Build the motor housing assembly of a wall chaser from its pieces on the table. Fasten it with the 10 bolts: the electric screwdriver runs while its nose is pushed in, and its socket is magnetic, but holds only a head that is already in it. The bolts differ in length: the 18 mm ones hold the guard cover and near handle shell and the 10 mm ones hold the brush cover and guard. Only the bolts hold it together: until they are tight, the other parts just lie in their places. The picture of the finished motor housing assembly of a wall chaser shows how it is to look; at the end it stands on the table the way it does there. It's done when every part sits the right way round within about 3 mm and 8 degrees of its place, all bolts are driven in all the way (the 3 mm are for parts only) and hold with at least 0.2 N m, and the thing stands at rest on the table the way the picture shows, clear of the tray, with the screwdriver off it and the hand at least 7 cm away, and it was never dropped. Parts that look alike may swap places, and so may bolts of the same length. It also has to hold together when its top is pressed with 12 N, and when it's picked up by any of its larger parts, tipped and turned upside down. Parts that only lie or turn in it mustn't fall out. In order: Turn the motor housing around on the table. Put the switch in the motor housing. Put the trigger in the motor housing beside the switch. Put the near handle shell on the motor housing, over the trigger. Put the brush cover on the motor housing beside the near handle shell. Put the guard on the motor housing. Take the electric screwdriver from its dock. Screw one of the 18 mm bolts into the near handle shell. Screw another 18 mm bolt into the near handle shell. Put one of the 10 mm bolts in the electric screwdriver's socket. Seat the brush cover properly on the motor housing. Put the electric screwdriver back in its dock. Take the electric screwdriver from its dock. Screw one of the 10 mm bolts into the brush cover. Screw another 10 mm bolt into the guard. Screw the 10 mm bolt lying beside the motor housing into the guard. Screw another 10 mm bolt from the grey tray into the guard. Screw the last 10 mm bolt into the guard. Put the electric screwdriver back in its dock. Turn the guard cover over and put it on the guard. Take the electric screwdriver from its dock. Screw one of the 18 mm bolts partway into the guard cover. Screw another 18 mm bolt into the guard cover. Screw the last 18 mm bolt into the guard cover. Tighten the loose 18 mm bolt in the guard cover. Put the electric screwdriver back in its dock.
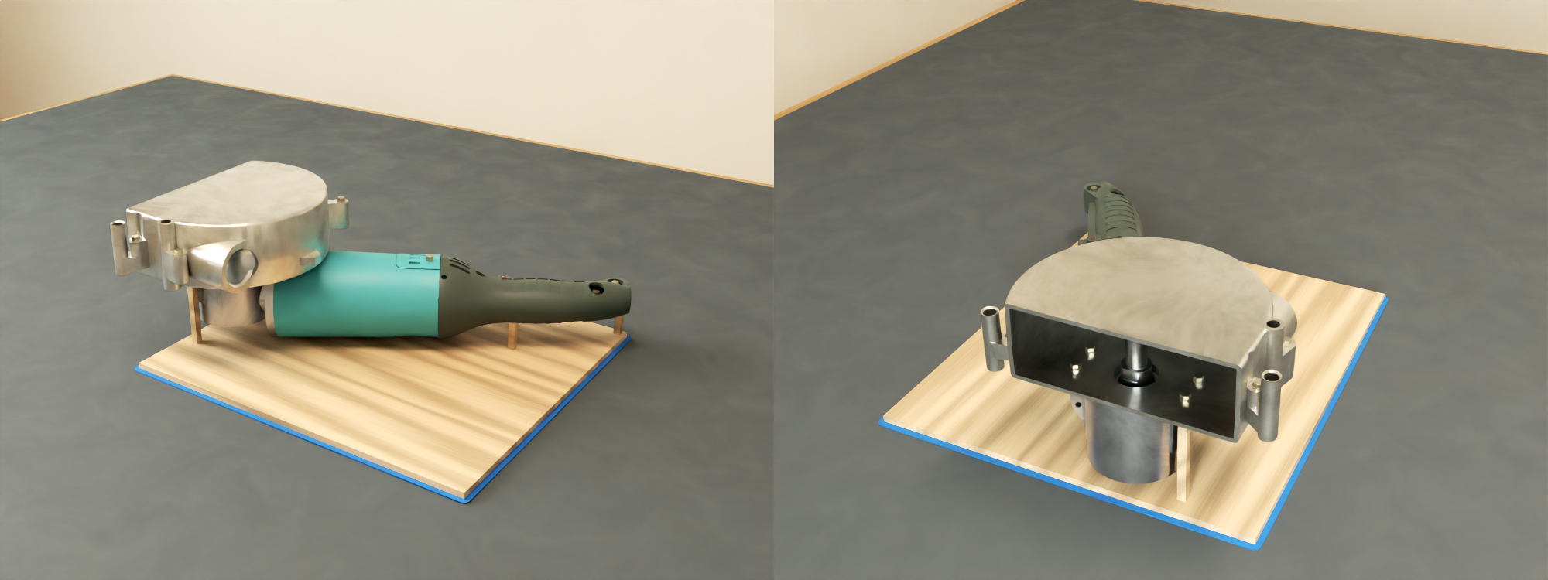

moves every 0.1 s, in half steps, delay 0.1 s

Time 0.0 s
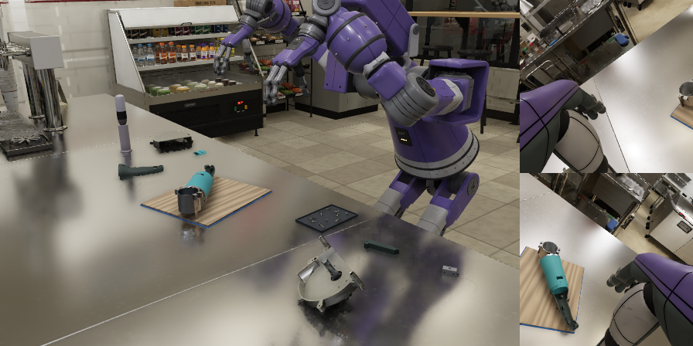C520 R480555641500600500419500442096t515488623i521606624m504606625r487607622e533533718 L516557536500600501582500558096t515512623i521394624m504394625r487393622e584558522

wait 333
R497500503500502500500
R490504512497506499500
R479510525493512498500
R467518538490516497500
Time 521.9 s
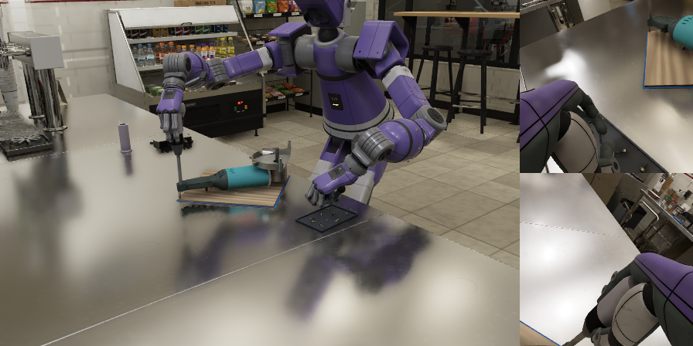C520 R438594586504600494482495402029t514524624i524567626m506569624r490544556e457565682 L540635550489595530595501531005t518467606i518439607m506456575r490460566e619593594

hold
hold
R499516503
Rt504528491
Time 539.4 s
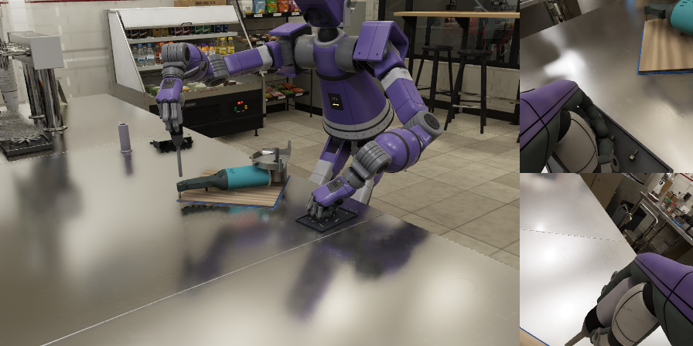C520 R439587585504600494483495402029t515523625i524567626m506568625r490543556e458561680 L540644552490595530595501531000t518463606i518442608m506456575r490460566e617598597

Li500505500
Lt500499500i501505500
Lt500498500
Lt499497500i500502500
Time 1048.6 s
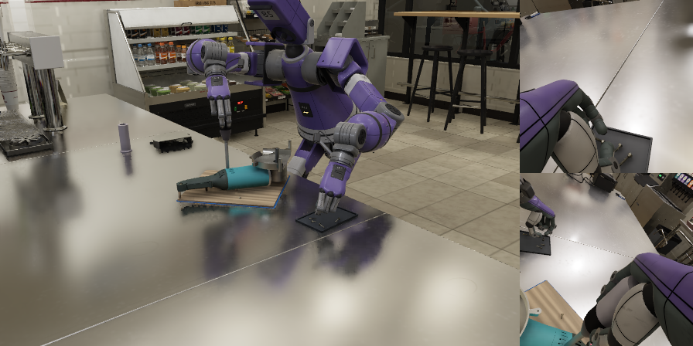C520 R472588601504600496509496400029t515523624i525567625m506568625r490543555e444555696 L536636541470595510518495598005t518467606i518439608m506457574r490460566e596596622

hold
hold
R498514501503502501500
hold
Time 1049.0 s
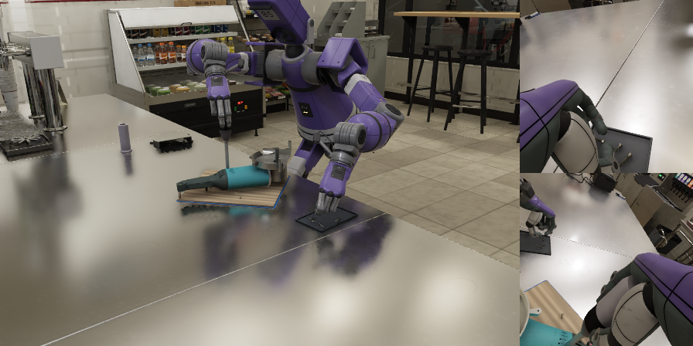C520 R472588601504600496509496400029t515523624i525567625m506568625r490543555e444555696 L536636541470595510518495598005t518467606i518439608m506457574r490460566e596596622

hold
Ri497483495
hold
Rt509530491m499485495
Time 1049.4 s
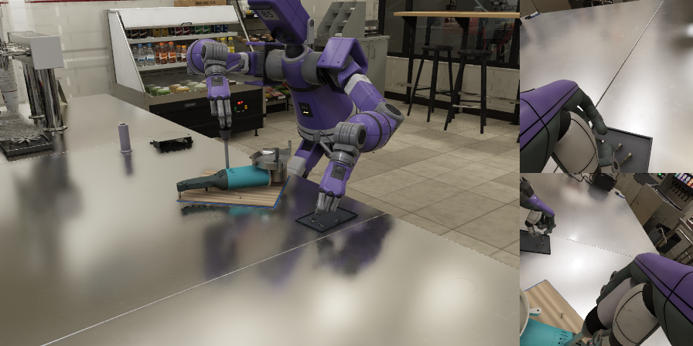C520 R472588601504600497509496400029t509523624i525565625m507569625r490543555e444555696 L536636541470595510518495598005t518467606i518439608m506457574r490460566e596596622

R497498499500502500500t513530491i496486495
Rm499486495
Rt505531490m500488495
Rt502531490
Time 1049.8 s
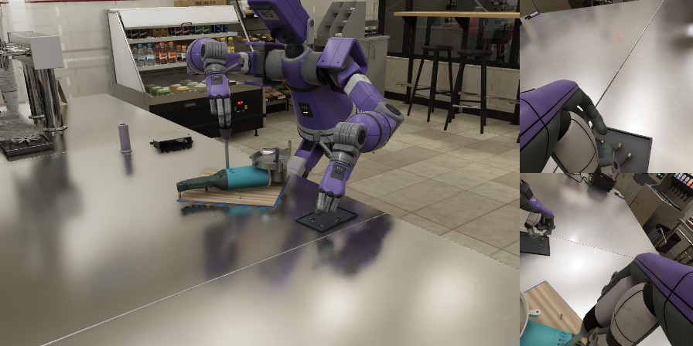C520 R472588601504600496508496400029t518522625i523567625m506566625r490543555e444555696 L535636541470595510518495598005t518467606i518439608m506457574r490460566e596596622

Rt501531490
Rm500489496
Rt500531490
hold
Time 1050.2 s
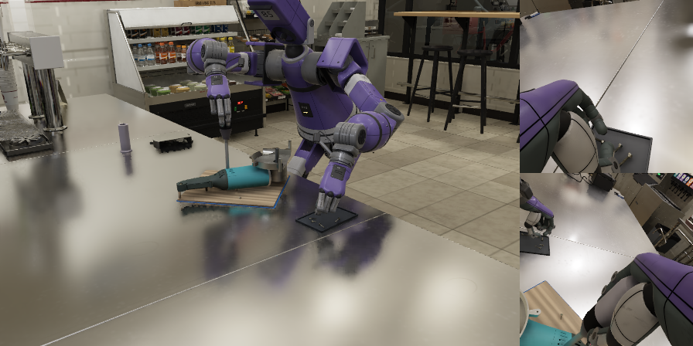C520 R472588601504600496508496400029t518522625i523567625m506566625r490543555e444555696 L535636541470595510518495598005t518467606i518439608m506457574r490460566e596596622

hold
hold
R500506500
Rt501531490
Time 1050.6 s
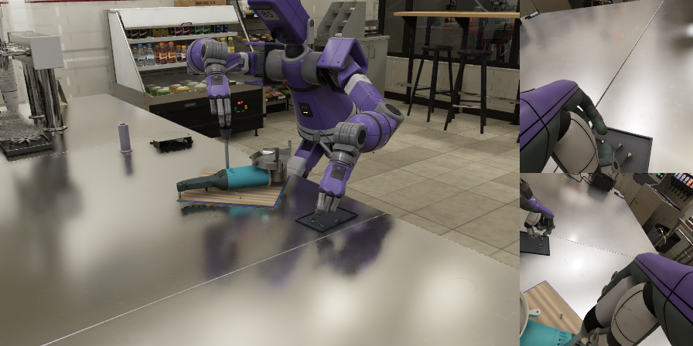C520 R472588601504600496508496400029t517522624i523567625m506566625r490543555e444555696 L536636541470595510518495598005t518467606i518439608m506457574r490460566e596596622

hold
hold
Rt501530490
Rm500488495
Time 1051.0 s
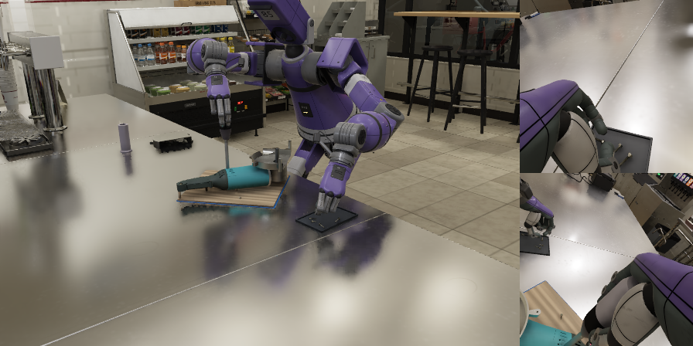C520 R472588601504600496508496400029t516522624i523567625m506567625r490543555e444555696 L536636541470595510518495598005t518467606i518439608m506457574r490460566e596596622

hold
hold
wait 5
R500502500
R500494500
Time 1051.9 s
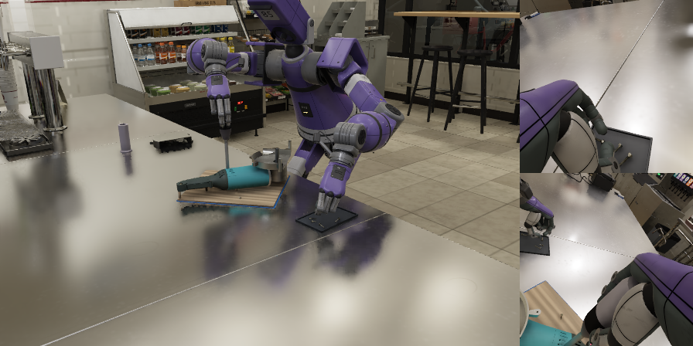C520 R472588601504600496508496400029t515522624i523567625m506567625r490543555e444555696 L536636541470595510518495598005t518467606i518439608m506457574r490460566e596596622

R500488500
R500486500
R501480502
R501482502
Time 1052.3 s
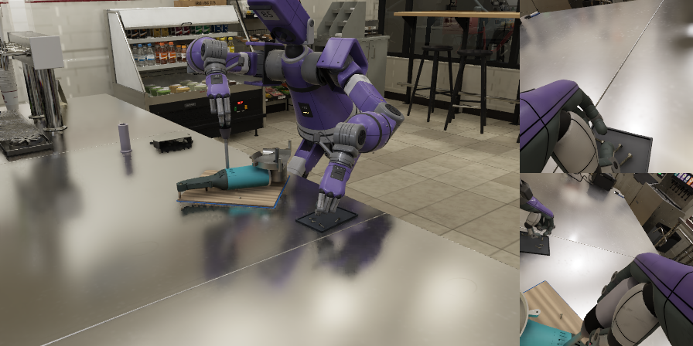C520 R472586601504600497508496400029t515522624i523567625m506567625r490543555e444554696 L535636541470595511518495598005t518467606i518439608m506457574r490460566e596596622

R500484500
R500482500
R501478502
R501478504
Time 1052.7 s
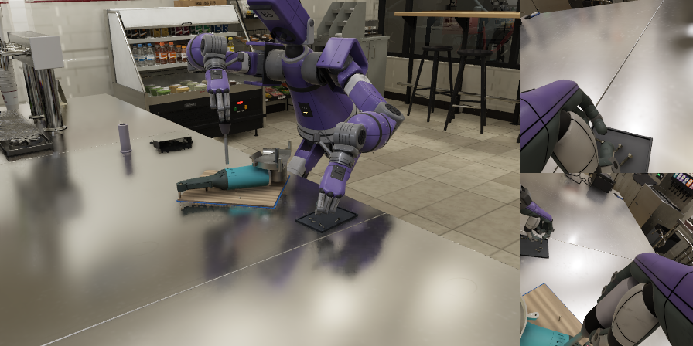C520 R472582601504600497508496400029t515522624i523567625m506567625r490543555e445552696 L535636541470595510518495598005t518467606i518439608m506457574r490460566e596596622

R501484502
hold
hold
hold
